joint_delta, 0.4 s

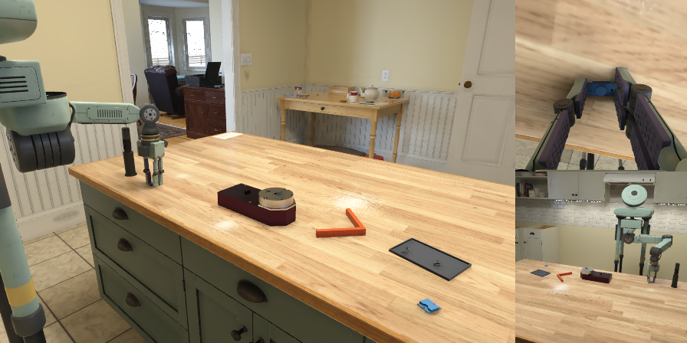R joints -85 94 95 106 86 87 -38, 629 261 780, -5 -1 -100, 31 -95 0, 31. Torso joints 619. Base. Camera 4 -860 1222, 69 65 -32, 68 -73 -1

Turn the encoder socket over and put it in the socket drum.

R496509486513494502510470
